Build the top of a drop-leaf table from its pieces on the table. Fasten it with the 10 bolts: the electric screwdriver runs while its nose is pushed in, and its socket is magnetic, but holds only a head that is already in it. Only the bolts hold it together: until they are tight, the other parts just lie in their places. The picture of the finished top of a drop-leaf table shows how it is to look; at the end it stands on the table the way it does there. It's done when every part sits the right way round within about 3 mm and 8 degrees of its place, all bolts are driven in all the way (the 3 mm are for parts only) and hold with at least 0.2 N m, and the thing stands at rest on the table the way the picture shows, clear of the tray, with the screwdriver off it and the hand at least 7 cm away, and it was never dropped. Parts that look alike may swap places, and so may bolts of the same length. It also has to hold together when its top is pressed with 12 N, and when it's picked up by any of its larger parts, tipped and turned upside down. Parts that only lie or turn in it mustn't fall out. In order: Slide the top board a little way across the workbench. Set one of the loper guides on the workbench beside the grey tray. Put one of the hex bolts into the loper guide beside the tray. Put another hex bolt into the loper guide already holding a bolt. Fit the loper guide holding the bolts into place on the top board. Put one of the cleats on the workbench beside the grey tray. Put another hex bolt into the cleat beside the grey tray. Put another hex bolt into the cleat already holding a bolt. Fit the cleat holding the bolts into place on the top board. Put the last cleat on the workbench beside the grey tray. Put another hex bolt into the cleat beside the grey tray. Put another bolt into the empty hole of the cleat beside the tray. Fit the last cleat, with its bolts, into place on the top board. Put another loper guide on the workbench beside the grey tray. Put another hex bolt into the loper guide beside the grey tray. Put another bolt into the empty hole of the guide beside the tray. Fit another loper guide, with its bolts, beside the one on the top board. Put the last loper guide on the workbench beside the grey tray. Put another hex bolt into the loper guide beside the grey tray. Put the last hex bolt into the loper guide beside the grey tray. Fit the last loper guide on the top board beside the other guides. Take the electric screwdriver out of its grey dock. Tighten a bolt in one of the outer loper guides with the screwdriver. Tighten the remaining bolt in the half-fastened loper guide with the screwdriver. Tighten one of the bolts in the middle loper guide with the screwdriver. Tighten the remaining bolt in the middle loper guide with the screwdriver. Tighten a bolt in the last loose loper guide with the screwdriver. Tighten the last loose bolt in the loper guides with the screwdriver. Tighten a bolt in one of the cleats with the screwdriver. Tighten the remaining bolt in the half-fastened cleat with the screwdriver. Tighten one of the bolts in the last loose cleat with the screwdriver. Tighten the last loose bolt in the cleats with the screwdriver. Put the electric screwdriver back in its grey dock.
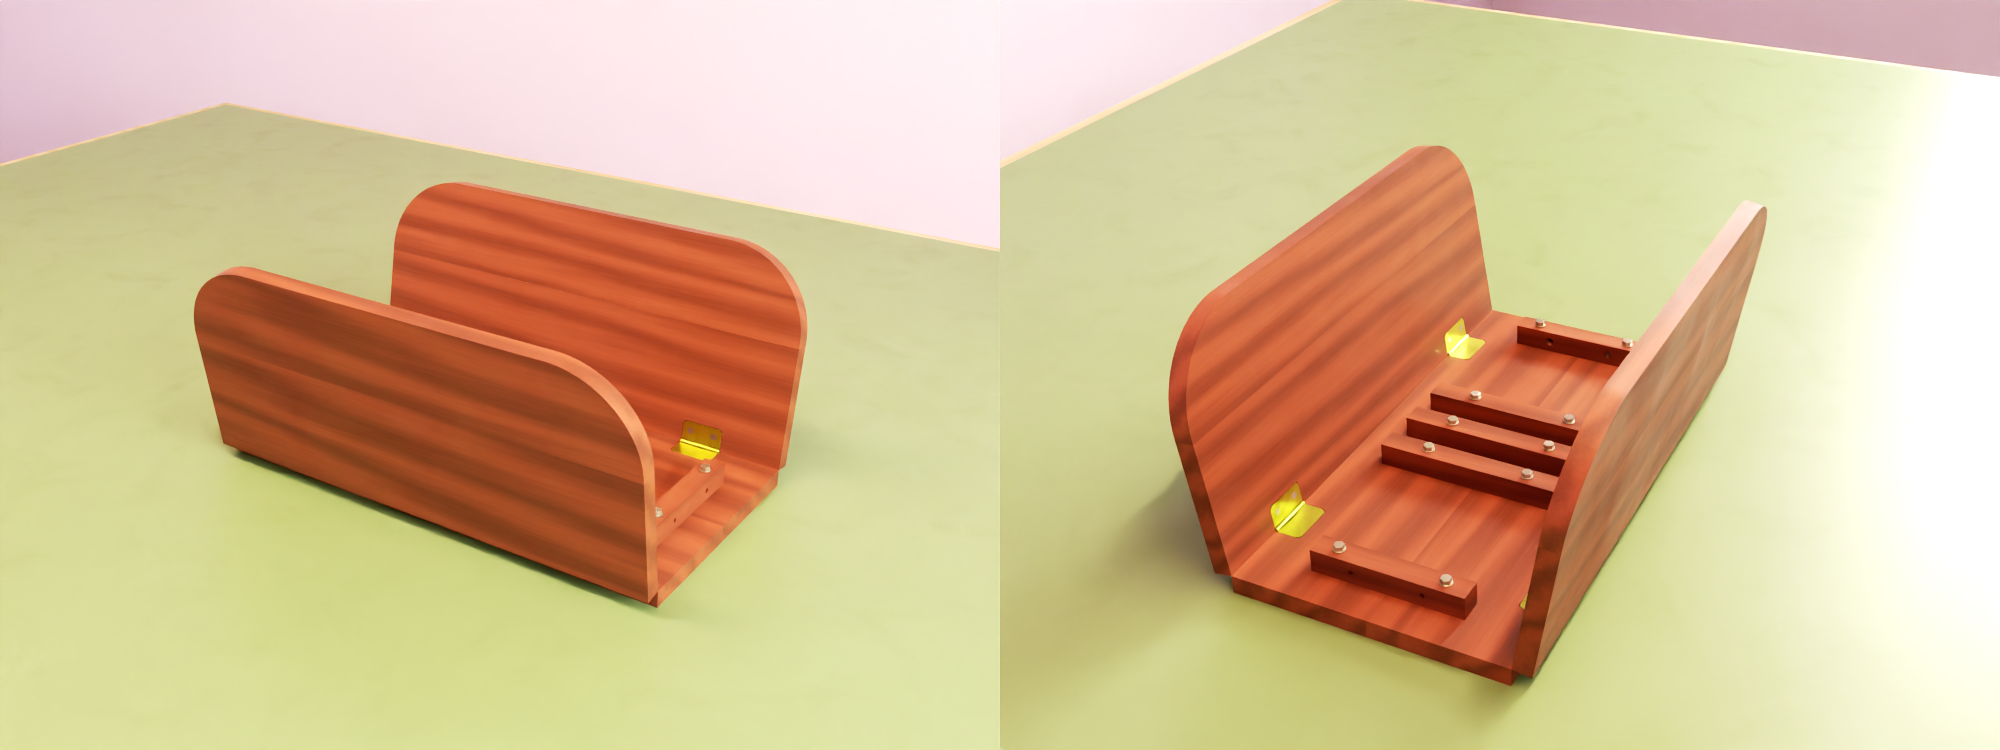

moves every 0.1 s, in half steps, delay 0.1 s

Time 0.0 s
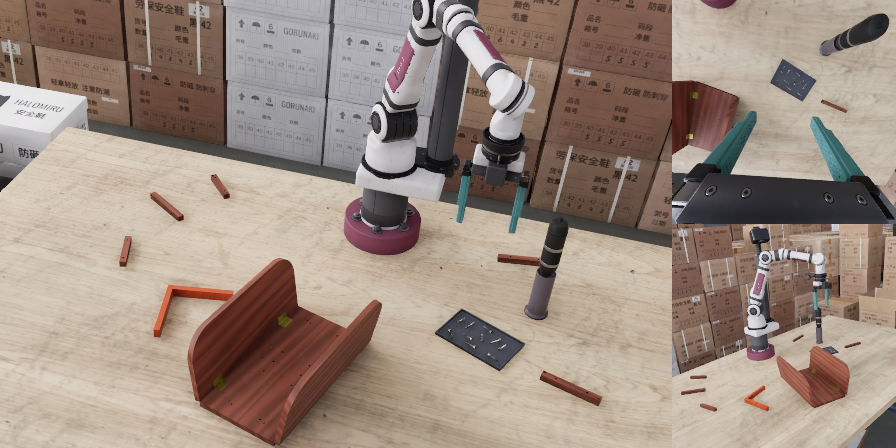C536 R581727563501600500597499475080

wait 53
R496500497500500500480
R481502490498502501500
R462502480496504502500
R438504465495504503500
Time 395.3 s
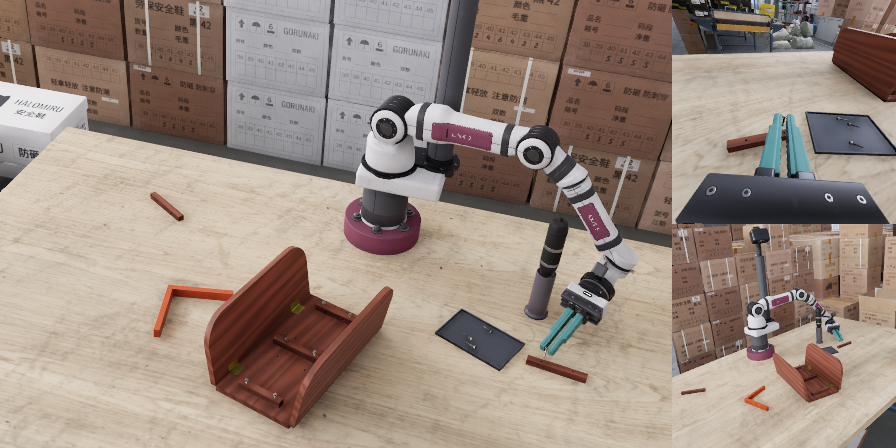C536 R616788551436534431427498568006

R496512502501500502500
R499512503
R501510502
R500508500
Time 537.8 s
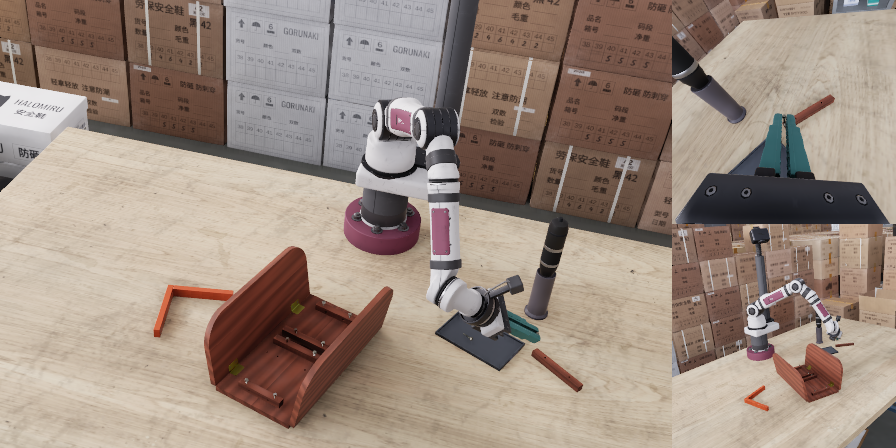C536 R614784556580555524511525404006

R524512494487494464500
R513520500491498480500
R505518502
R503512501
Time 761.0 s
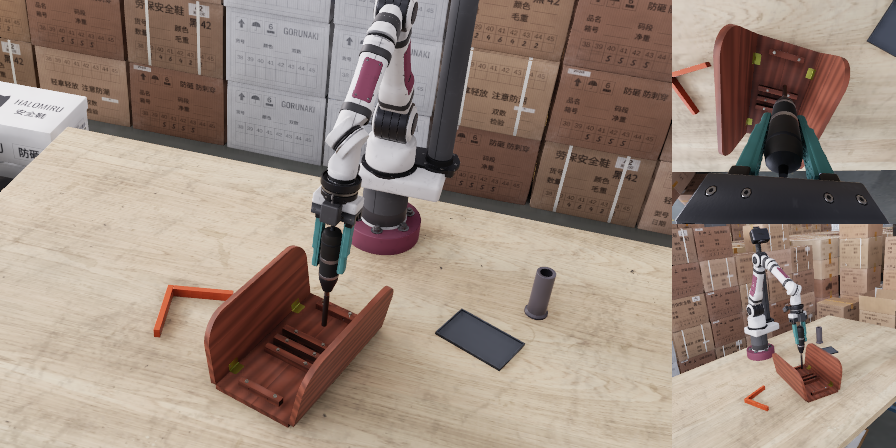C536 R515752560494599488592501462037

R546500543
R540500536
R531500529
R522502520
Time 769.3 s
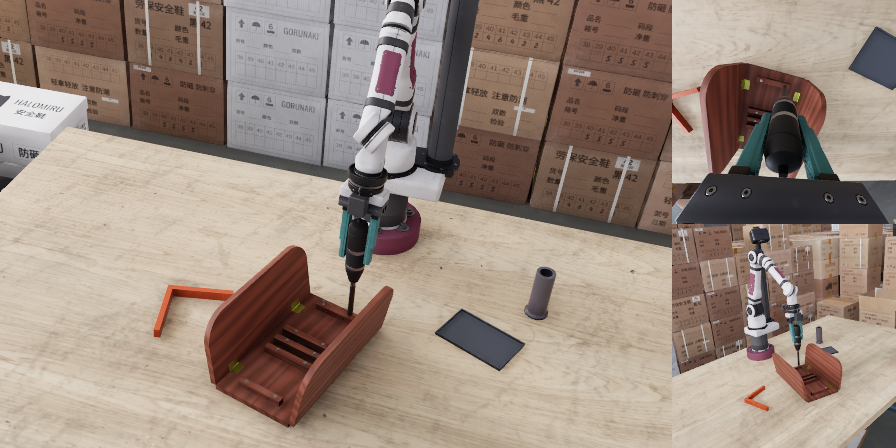C536 R526756571495599488592500462037

R501504502
R502504504
R502502504
R500502504
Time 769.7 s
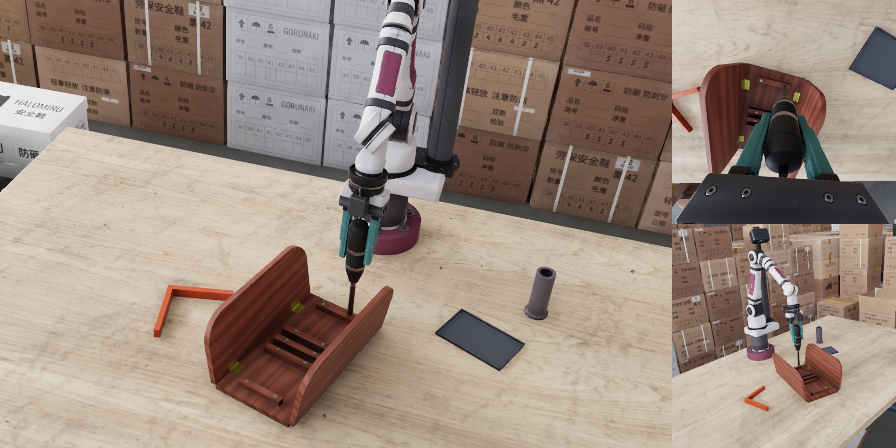C536 R526756571495599488592500462037

R497504504
hold
R496504502
R498504501
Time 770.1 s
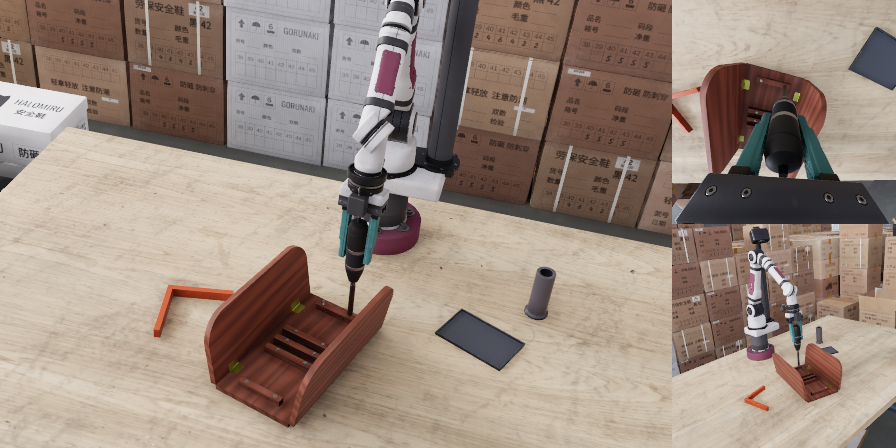C536 R526756571496599488592500462037

R499504498
hold
R502502499
R503502501
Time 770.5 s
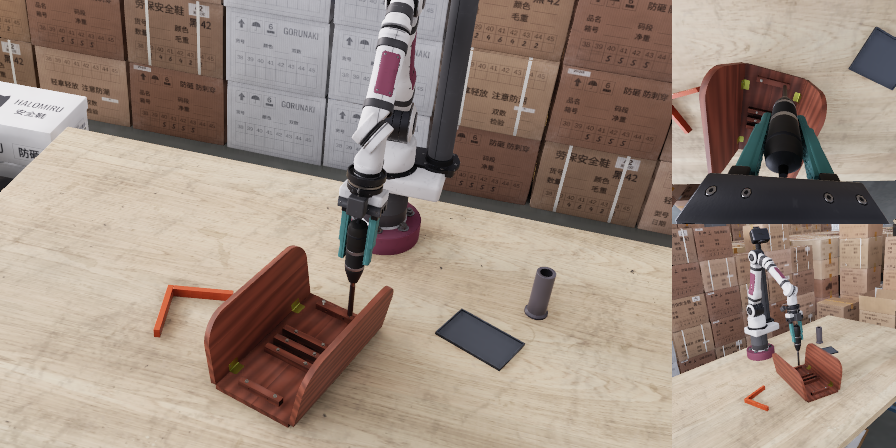C536 R526756571496599489592500462037

R504504503
R502504504
R500502504
R498502505
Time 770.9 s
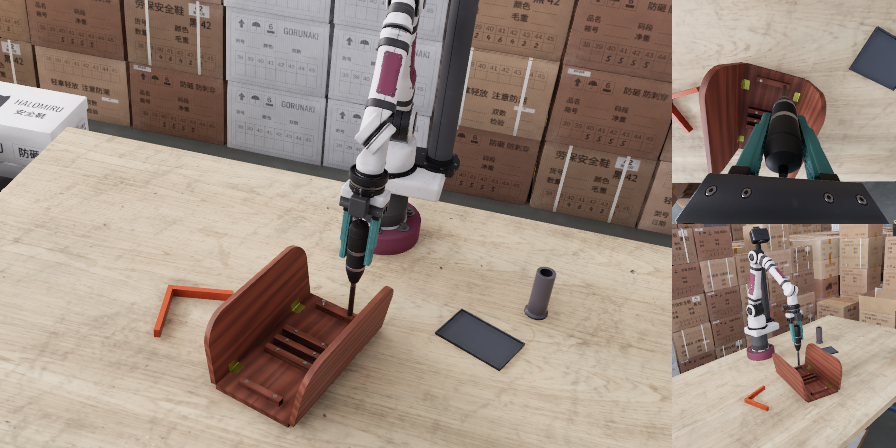C536 R526756571495599488592501462037

hold
R497504504
R496504502
R497504499
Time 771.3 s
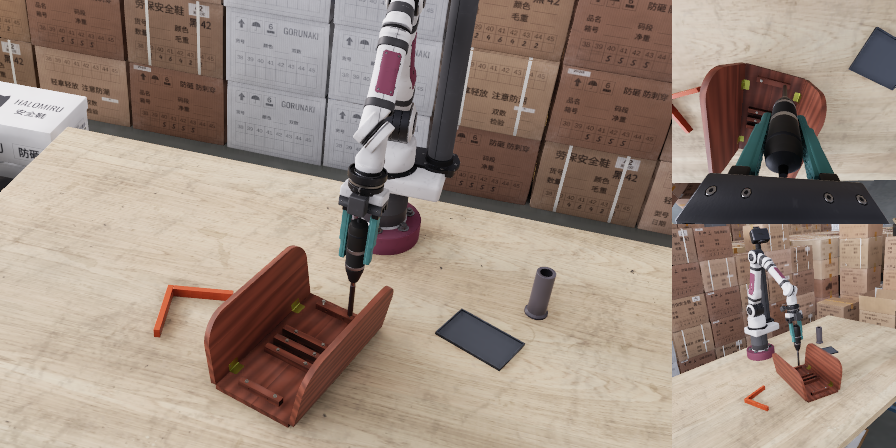C536 R526756571495599488592500462037

R500504500504500503500
R501504502
R501504502
hold
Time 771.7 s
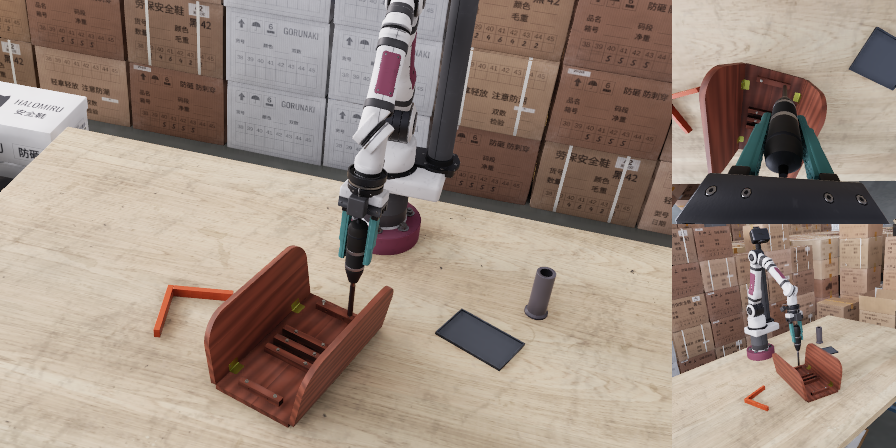C536 R526756571495599488592500462037

hold
hold
hold
hold
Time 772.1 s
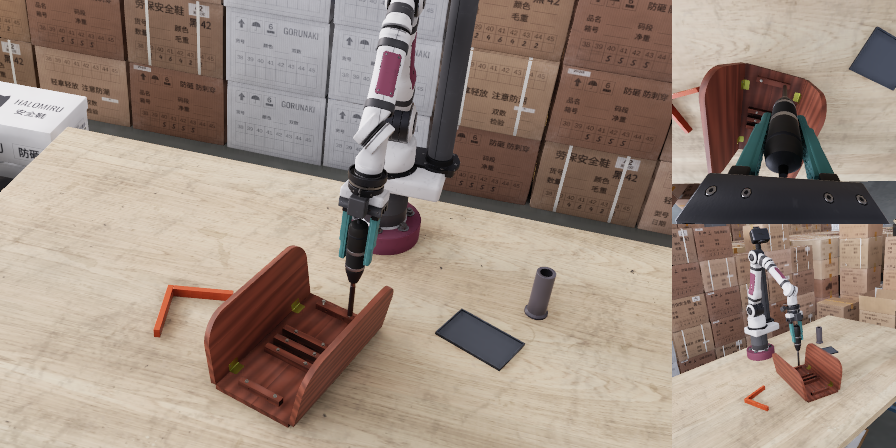C536 R526756571495599488592500462037

hold
hold
hold
R499504503
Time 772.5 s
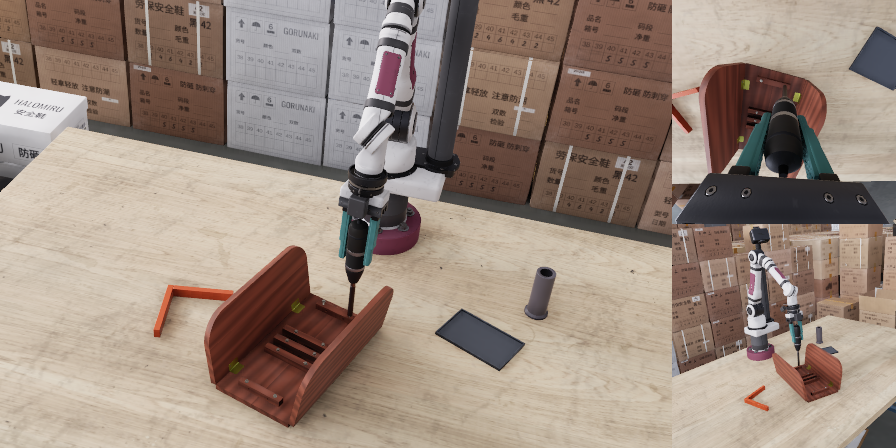C536 R526756571495599488592500462037

hold
R500504500
hold
hold
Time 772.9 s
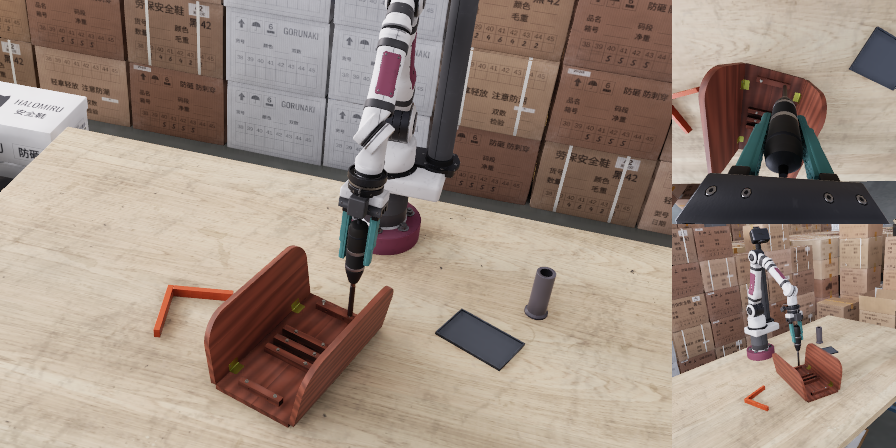C536 R526756571495599488592500462037

R502502504
R502504504
R500504504
R498504505
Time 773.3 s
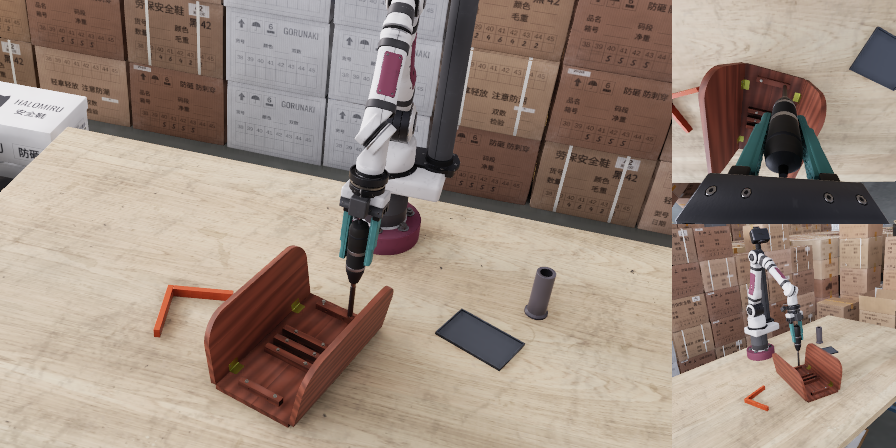C536 R526756571494599488592501462037

hold
R497504504
R496504502
R496504500
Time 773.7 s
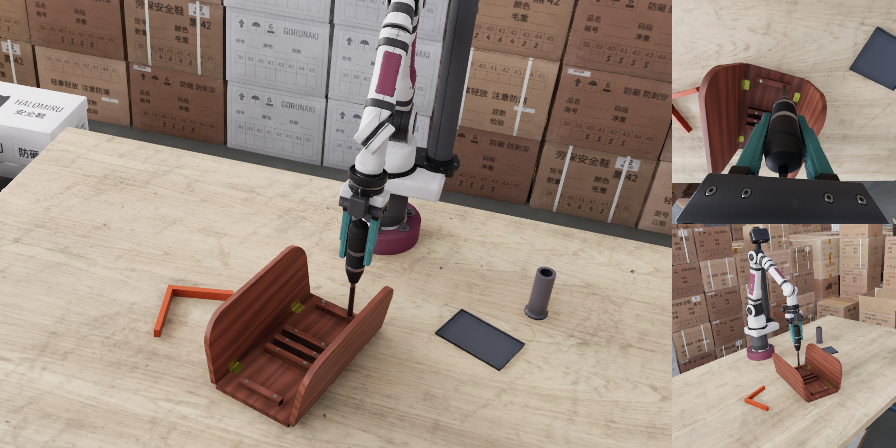C536 R526756571495599488592500462037

R499504498
hold
R503502501
hold
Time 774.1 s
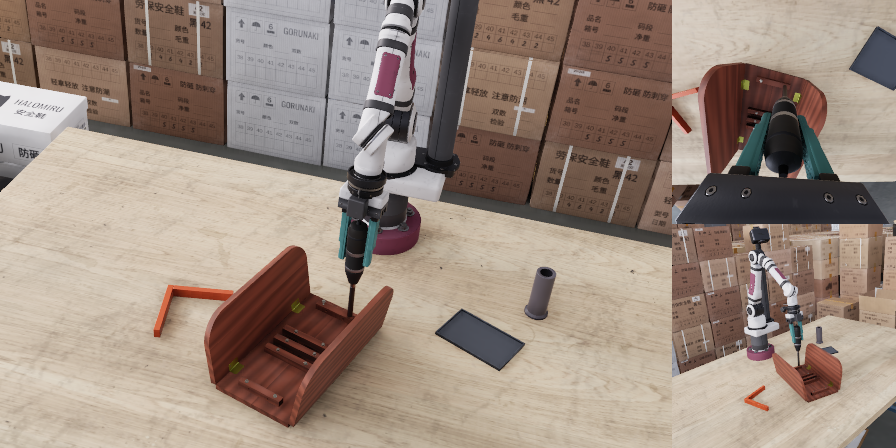C536 R526757571495599489592500462037

R502504504
hold
R500502504
R498502505
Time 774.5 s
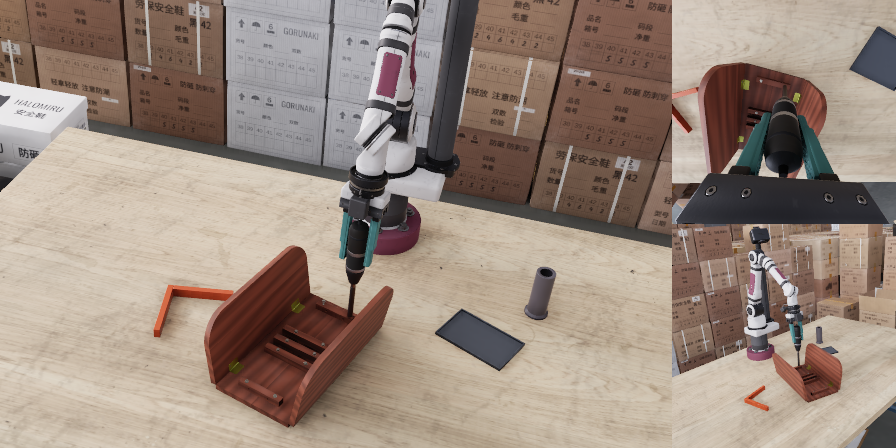C536 R526757571495599488592500462037

hold
R497504504
R496504502
R497502499
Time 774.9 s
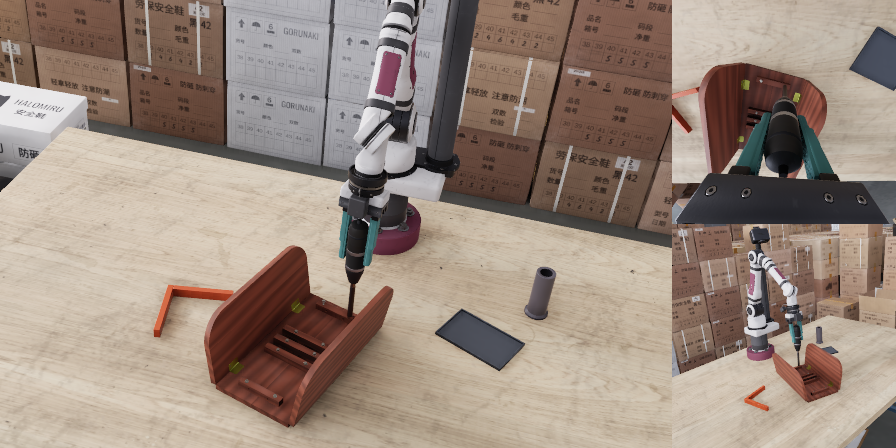C536 R526757571495599488592500462037

hold
R501504502
hold
hold
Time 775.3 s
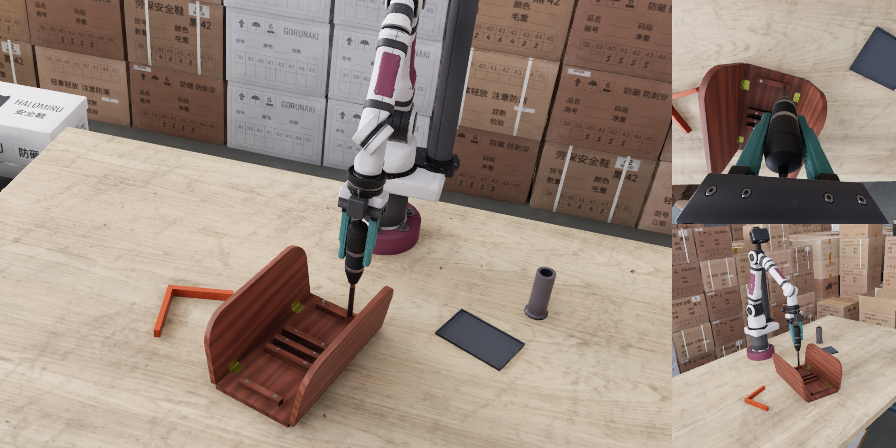C536 R526757571495599488592500462037

hold
hold
hold
hold
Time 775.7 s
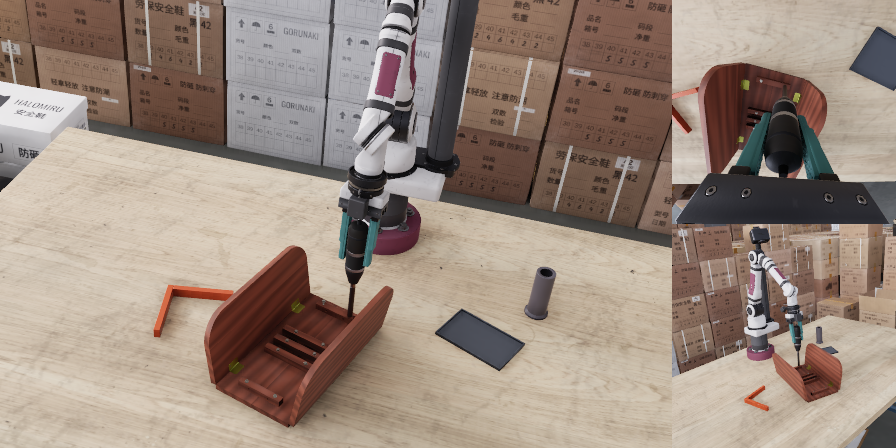C536 R526757571495599488592500462037

hold
hold
R499504503
R499506503
hold
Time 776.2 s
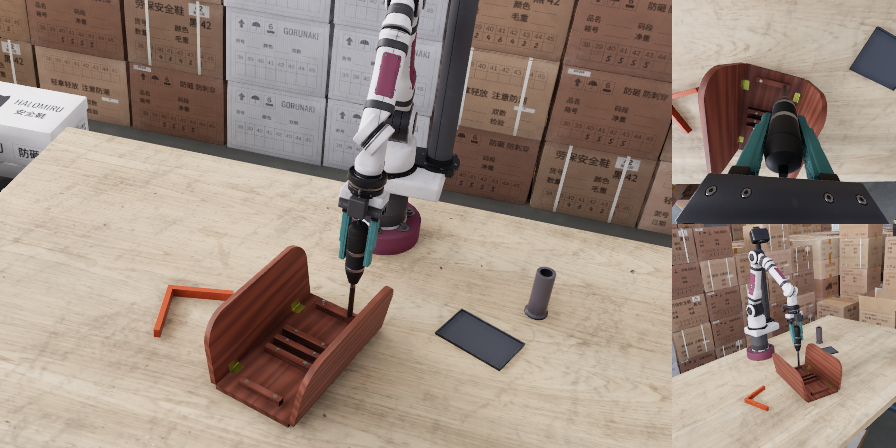C536 R526757571495599488592500462037

hold
R499506503
hold
R499506503
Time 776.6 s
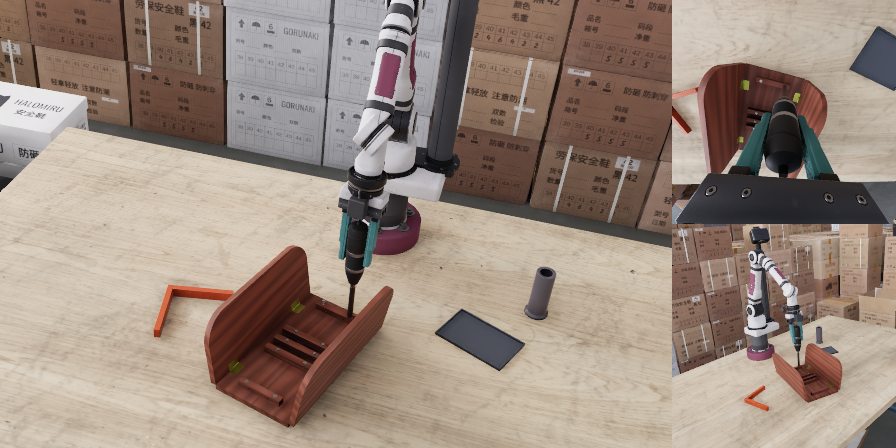C536 R526757571495599488592500462037

hold
R499506503
hold
R499508503
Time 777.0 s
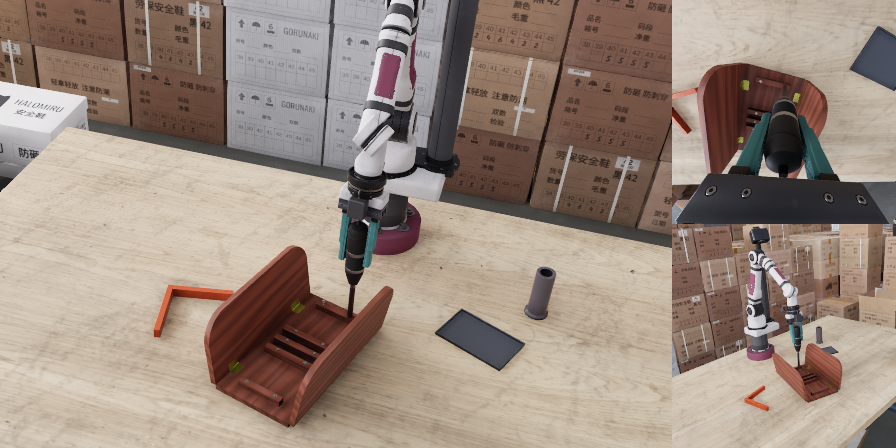C536 R526757571495599488592500462037

hold
hold
hold
hold
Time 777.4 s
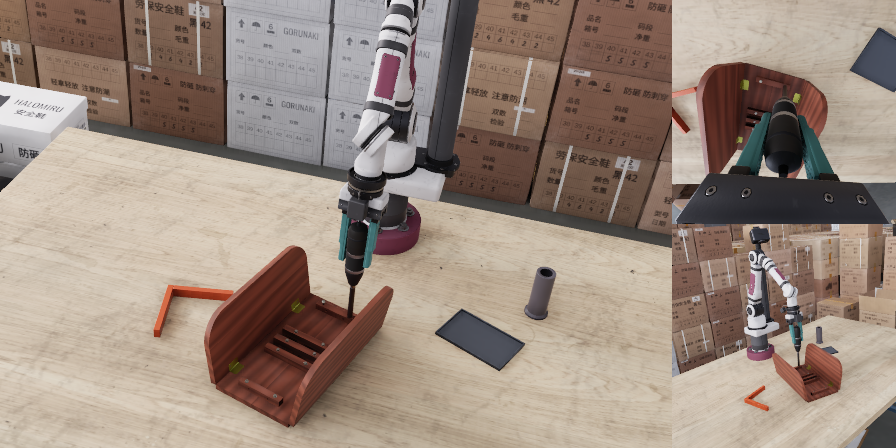C536 R526758571495599488593500463037

R499508503
hold
hold
hold
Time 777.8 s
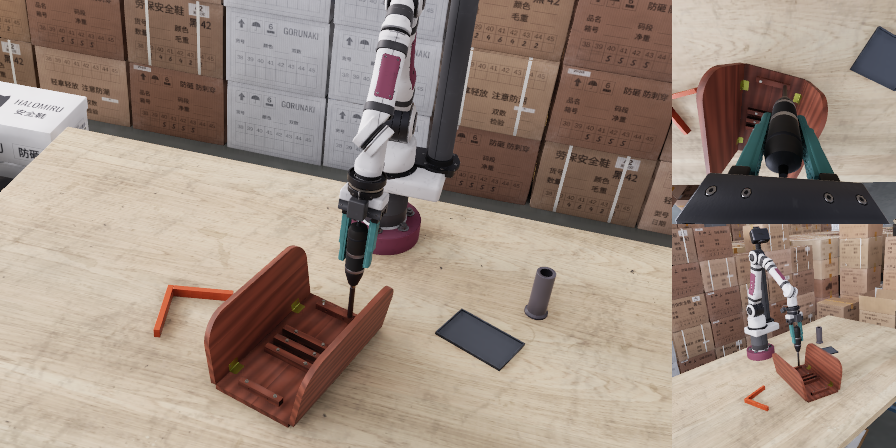C536 R526758571495599488592500462037

hold
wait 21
R499490503
R499466503
R499462503
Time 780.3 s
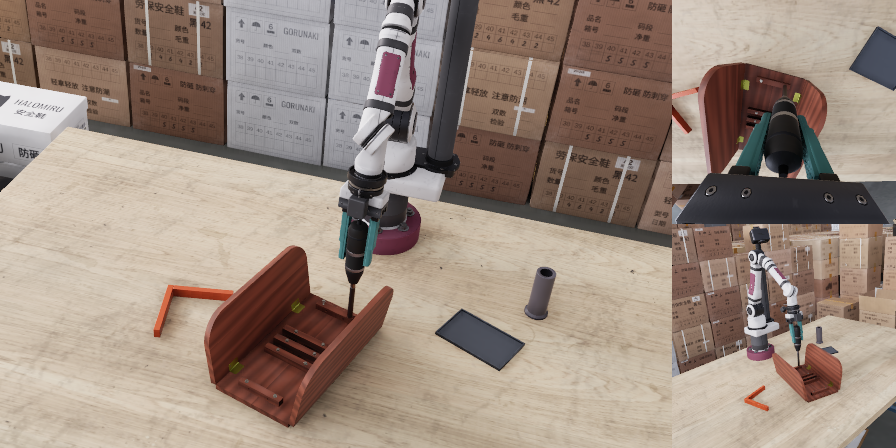C536 R526756571495599488592500462037

R499472498
hold
hold
hold
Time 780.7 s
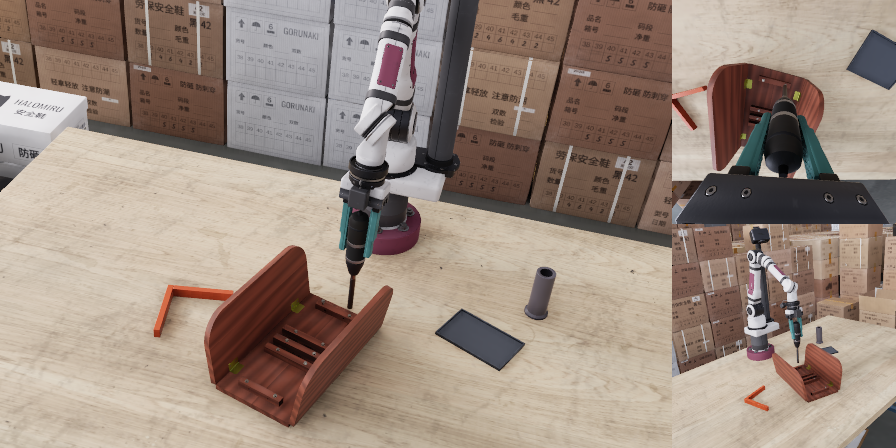C536 R526752571495599489592501462037

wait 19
R494496506
R482494512
R471496518
R465498523
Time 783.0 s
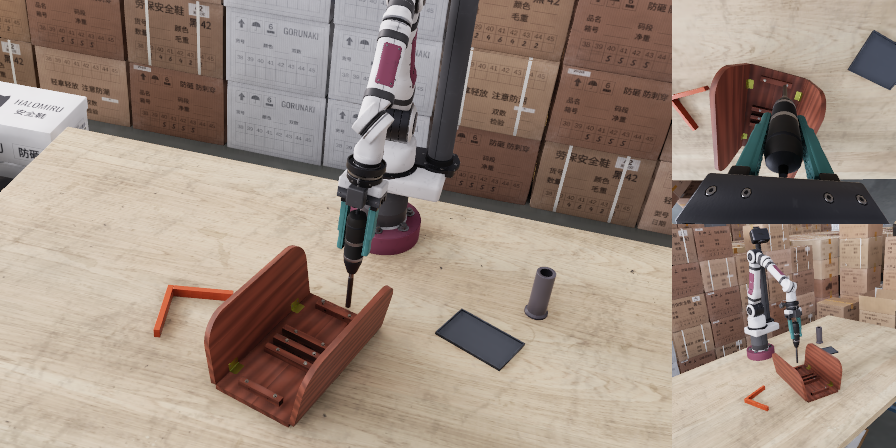C536 R524751572495599489592501462037

R461500525500500500500
R461500525
R468502521
R476504515
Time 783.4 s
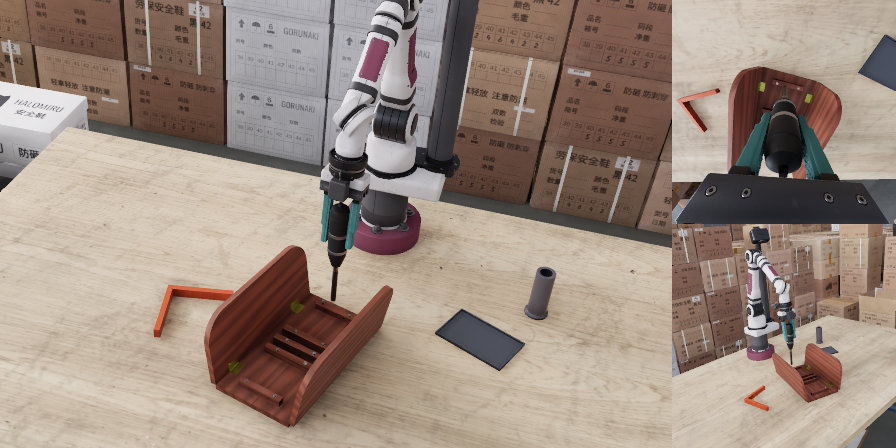C536 R516752577496599489593500462037

R487506509
R495504503500500500500
R498502501
R500500500
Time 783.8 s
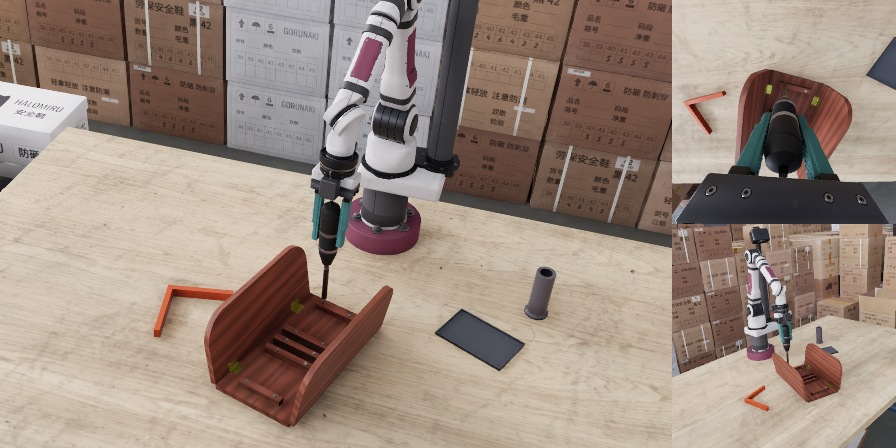C536 R513753579495599489593500462037

hold
R500498500
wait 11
R500500500
R500504500
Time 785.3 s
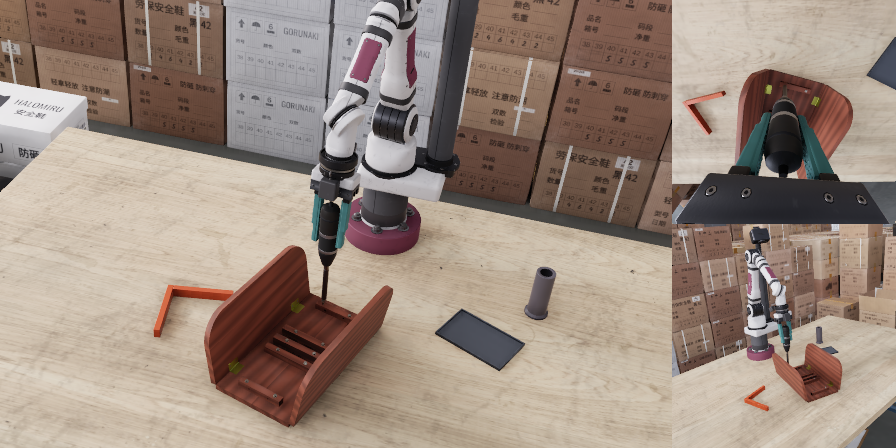C536 R513753579495599489593500462037

R500506500
R500504500
R500504500
R500506500
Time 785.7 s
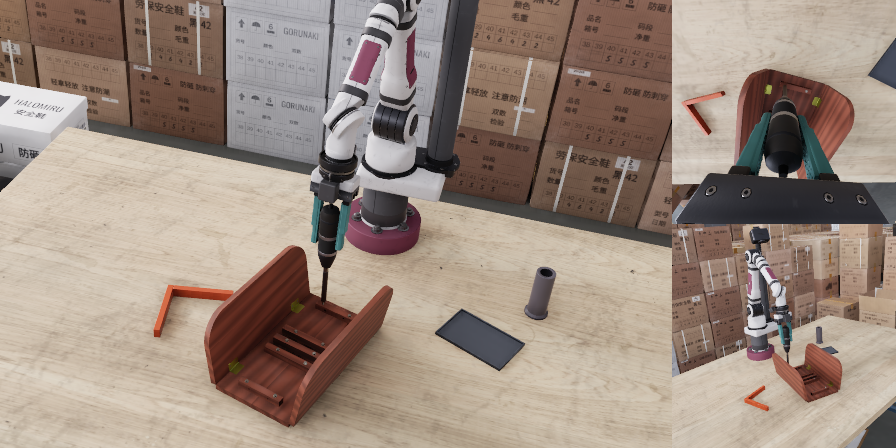C536 R513754579495599489593500462037

hold
hold
R501504502
R500506500
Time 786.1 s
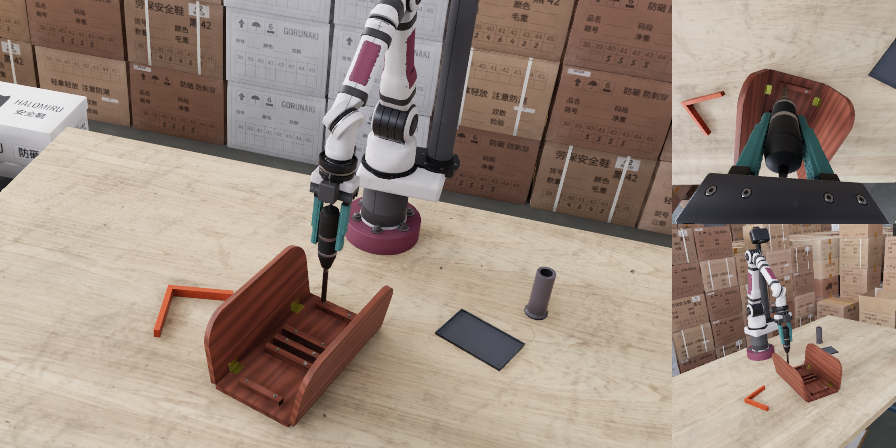C536 R513755579495599489593500462037

hold
hold
hold
hold
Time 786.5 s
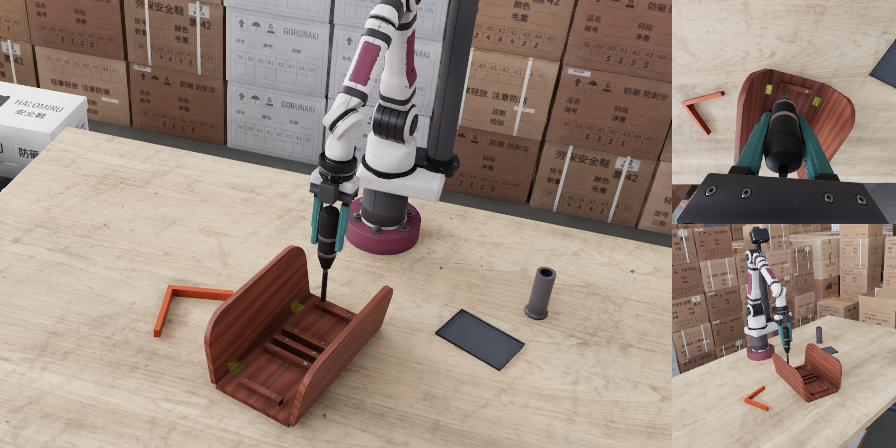C536 R513755579495599489593500462037

hold
R501504502
hold
hold
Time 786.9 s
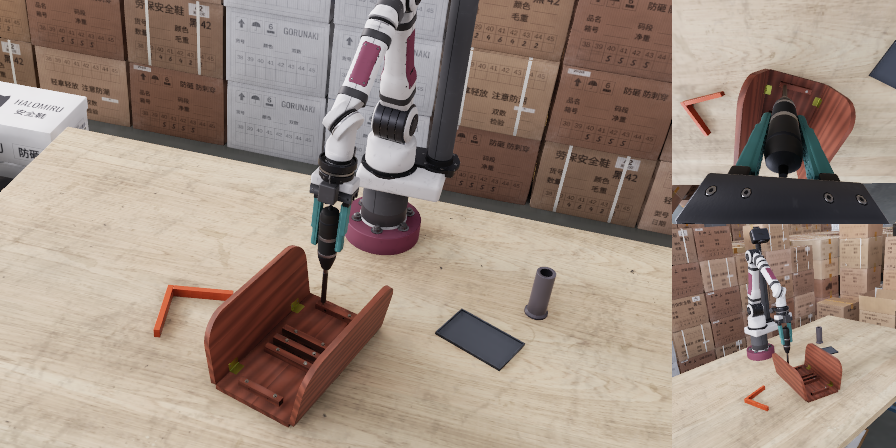C536 R513755579495599488593500462037

R500504500
R500506500
hold
hold
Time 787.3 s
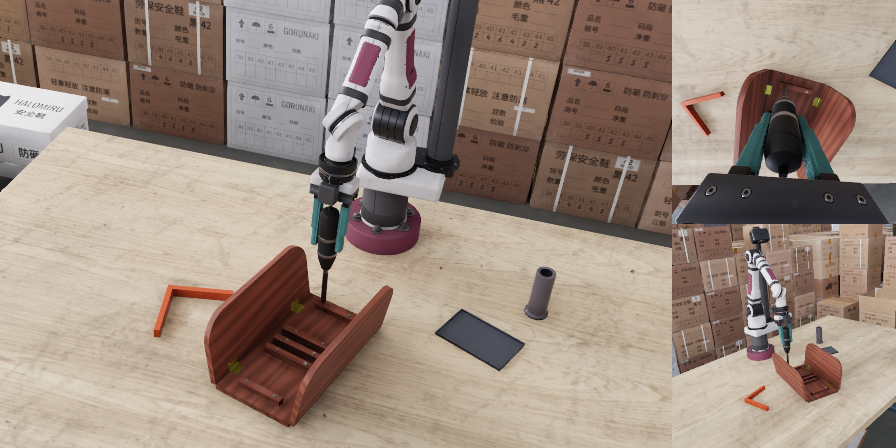C536 R513756579495599489593500462037

hold
hold
hold
hold
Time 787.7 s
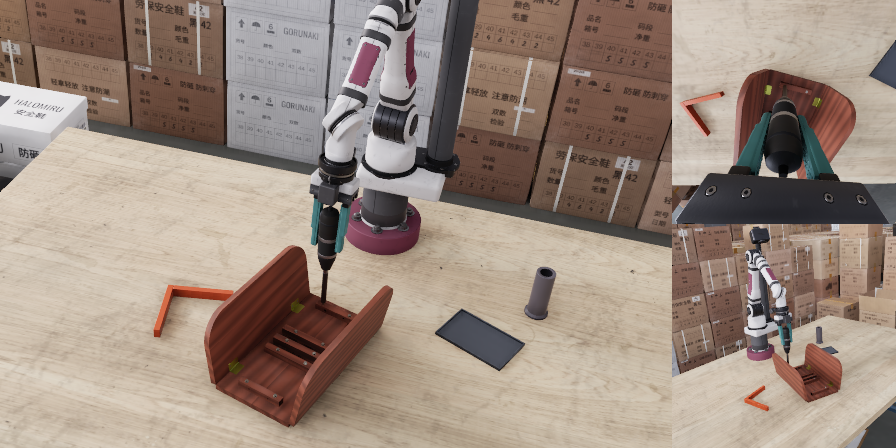C536 R513756579495599489593500462037

hold
R501506502
hold
hold
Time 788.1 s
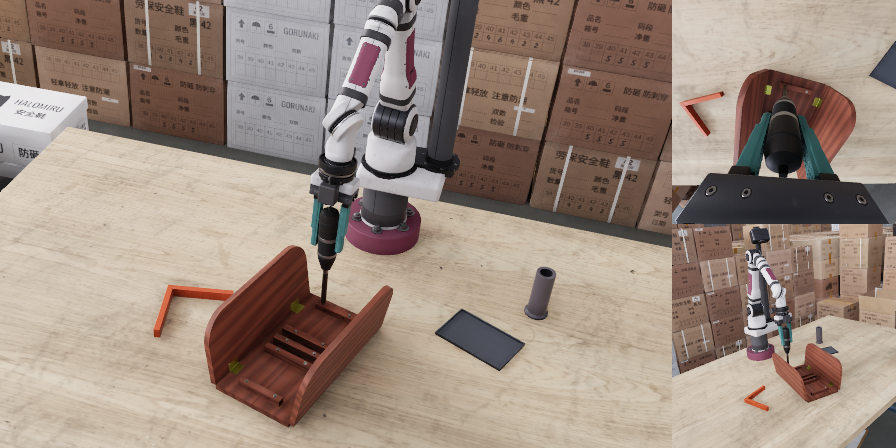C536 R513756579495599488593500462037

hold
hold
R500504500
hold
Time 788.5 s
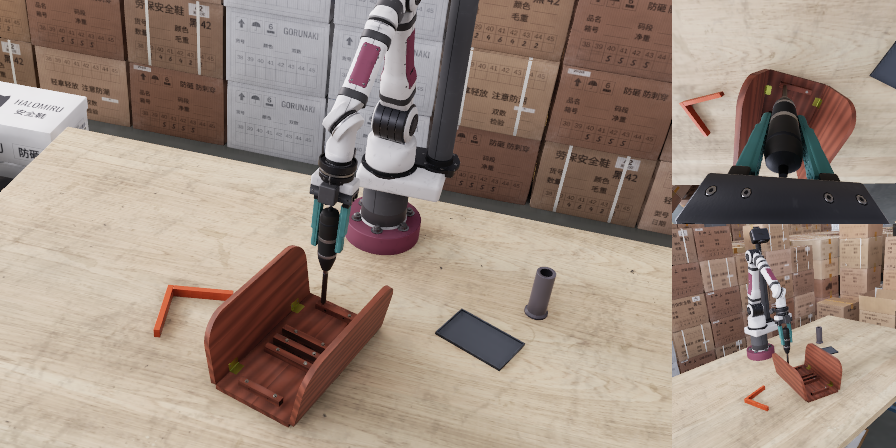C536 R513756579495599488593500462037

hold
R501506502
hold
hold
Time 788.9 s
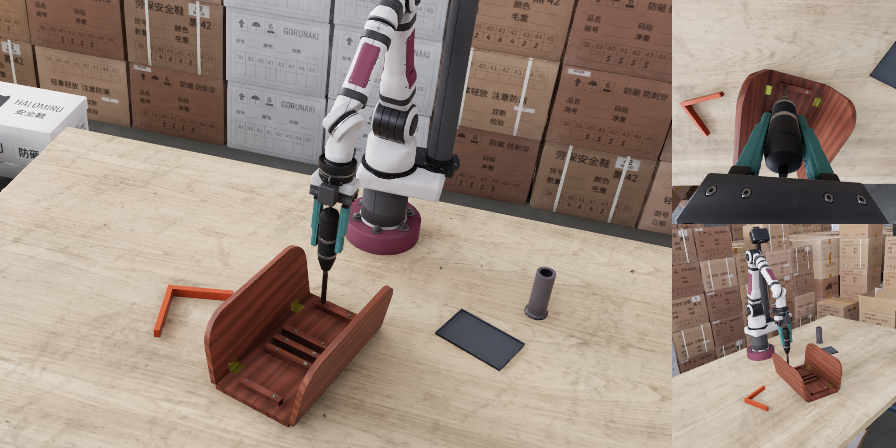C536 R513756579495599489593500462037

hold
R500504500
R500506500
hold
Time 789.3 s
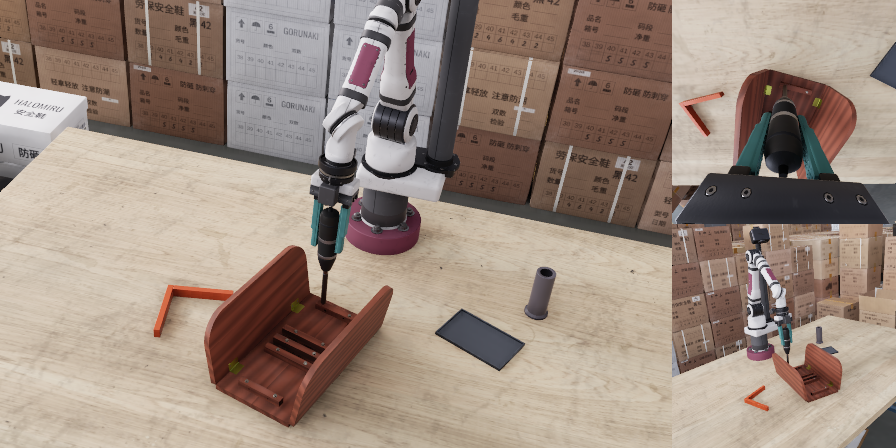C536 R513756579495599488593500462037

hold
hold
hold
hold
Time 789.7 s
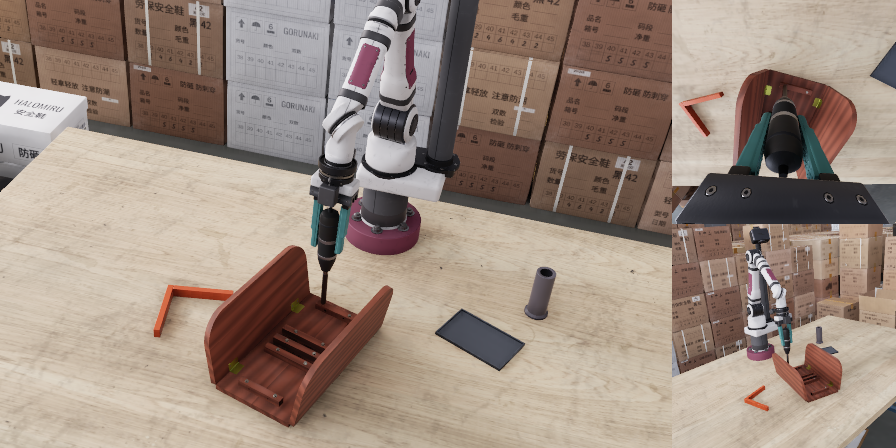C536 R513757579495599488593500462037

hold
hold
hold
hold
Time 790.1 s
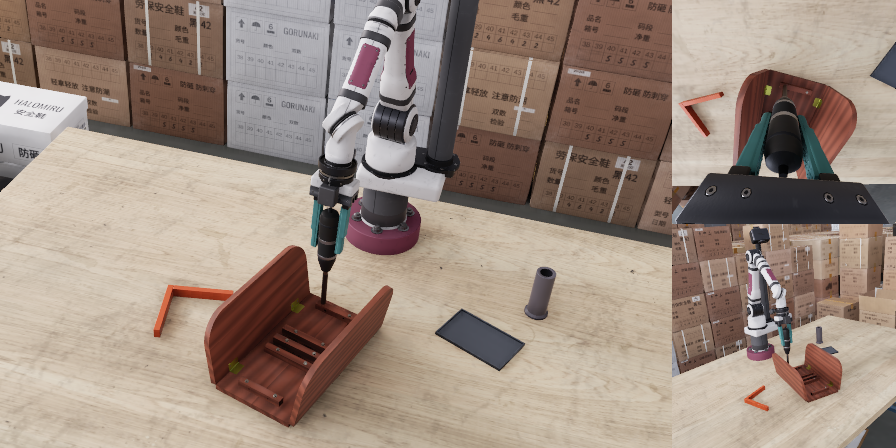C536 R513757579495599488593500462037

hold
hold
hold
hold
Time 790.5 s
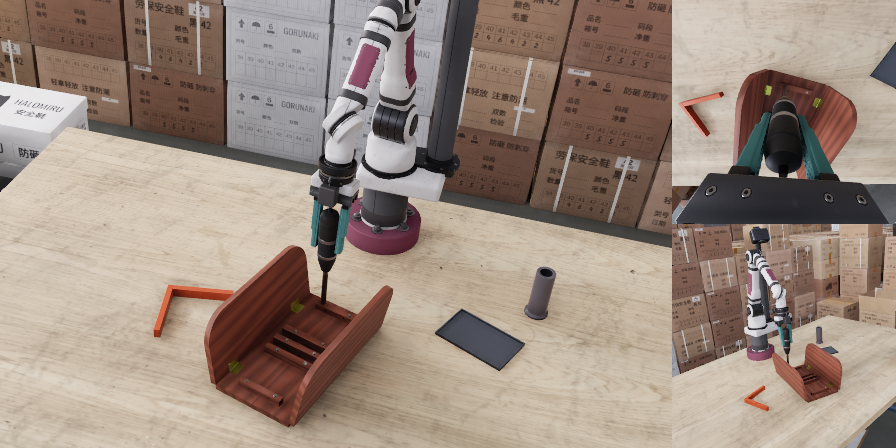C536 R513757579495599488593500462037

R500506500
hold
hold
R501506502
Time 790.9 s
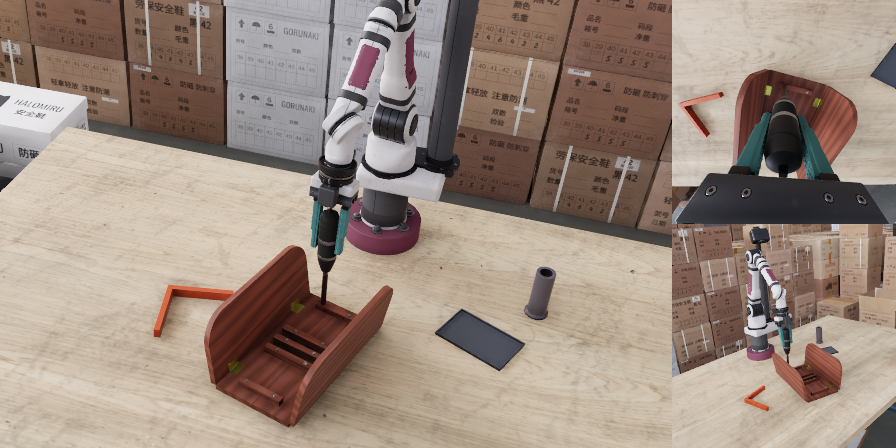C536 R513757579495599489593500462037

hold
R500506500
R500506500
hold
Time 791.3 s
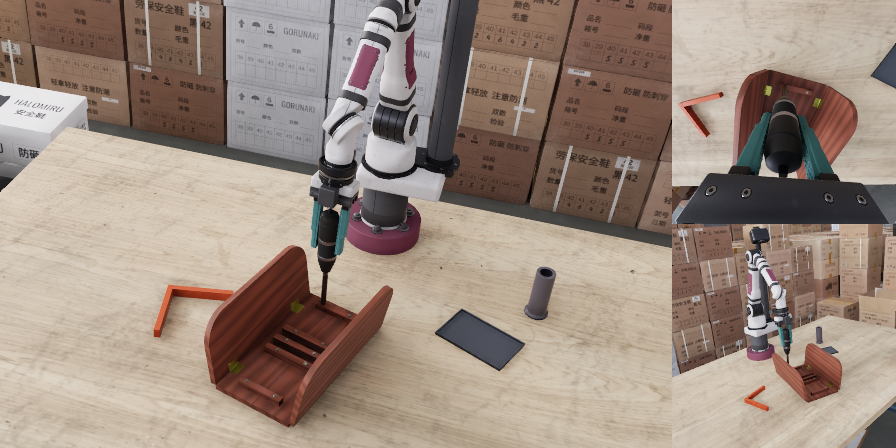C536 R513757579495599488593500462037

R501506502
R500508500
hold
hold
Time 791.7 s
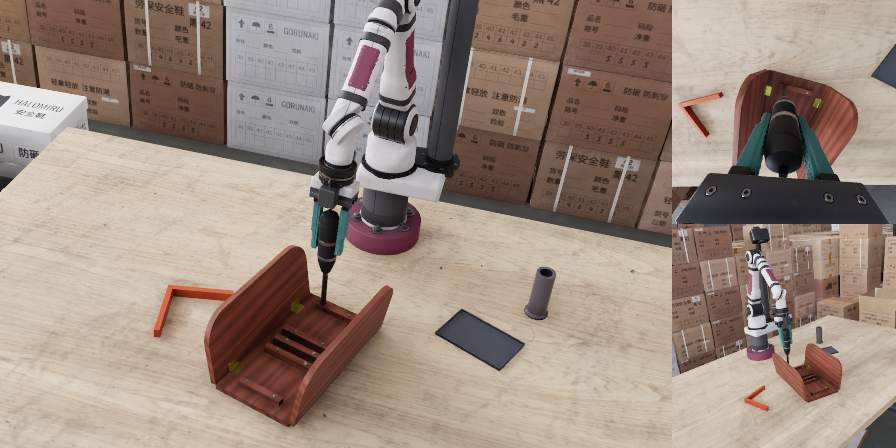C536 R513758579495599488593500462037

hold
hold
hold
hold
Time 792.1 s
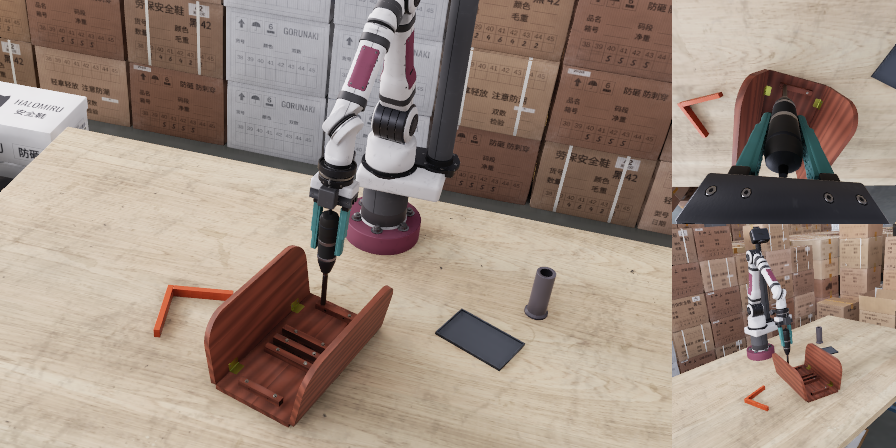C536 R513758579495599489593500462037

hold
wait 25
R501502502
R501480502
R501460502
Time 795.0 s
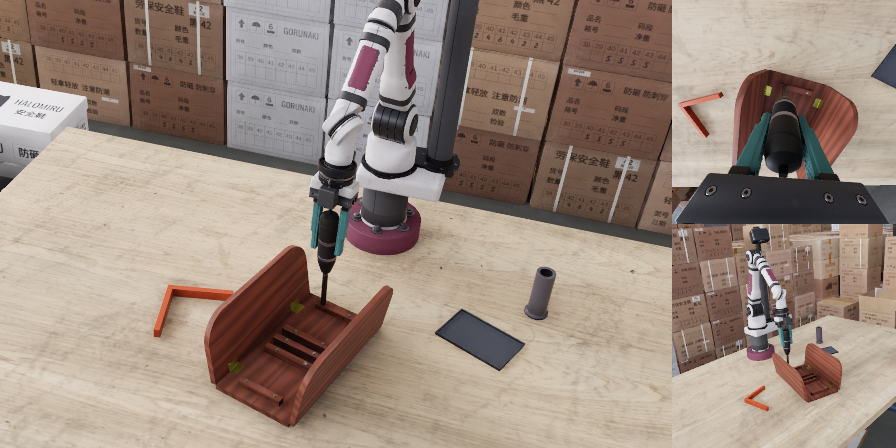C536 R513757579495599489593500462037

R500464500
R499480498
R499492498
hold
